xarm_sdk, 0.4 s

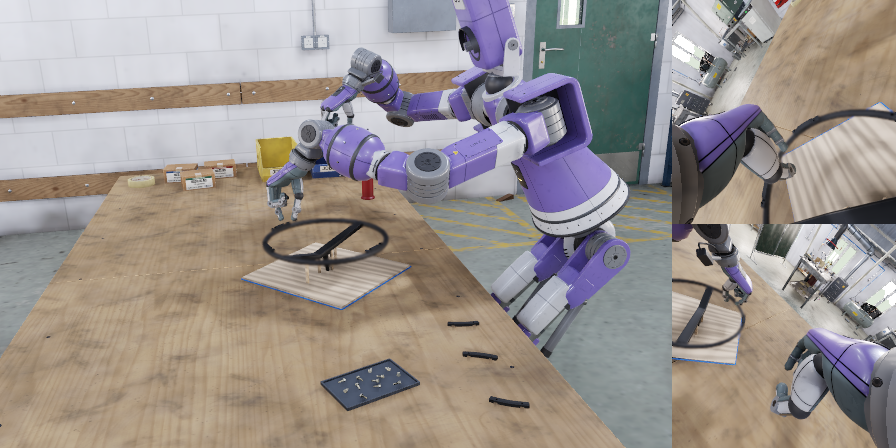R 494 -226 281, 0 0 -100, 96 29 0, 13, tips 18 27 107, 17 67 108, 6 43 74, -10 40 66. L 666 65 146, 2 21 -98, -80 59 10, 12, tips 14 -28 124, 15 -66 126, 6 -44 74, -10 -41 66. Base. Camera 745 1621 646, -12 -94 -32, -99 14 -4
right.set_servo_cartesian([493.8, -226.1, 280.9, 179.8, 0.1, 106.6])
right.set_gripper_position(115)
right.move_thumb(17.8, 27.0, 106.7)
right.move_index(17.2, 66.7, 108.2)
right.move_middle(6.4, 43.4, 74.1)
right.move_ring(-10.0, 40.3, 65.8)
left.set_servo_cartesian([665.9, 64.9, 146.0, 173.9, 10.3, -127.4])
left.set_gripper_position(104)
left.move_thumb(14.4, -27.9, 124.4)
left.move_index(15.3, -65.7, 125.6)
left.move_middle(6.2, -43.7, 74.0)
left.move_ring(-9.5, -40.6, 66.3)
base.move(0.0, 0.0, 0.0)

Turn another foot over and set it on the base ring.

right.set_servo_cartesian([493.7, -226.1, 280.9, 179.8, 0.1, 106.6])
right.set_gripper_position(117)
right.move_thumb(17.3, 26.9, 107.2)
right.move_index(16.8, 66.5, 108.1)
right.move_middle(6.4, 43.5, 74.3)
right.move_ring(-10.0, 40.3, 65.9)
left.set_servo_cartesian([628.0, 157.0, 166.8, 164.9, 19.8, -120.2])
left.set_gripper_position(106)
left.move_thumb(14.6, -28.7, 124.5)
left.move_index(15.2, -65.5, 125.5)
left.move_middle(6.1, -43.9, 73.9)
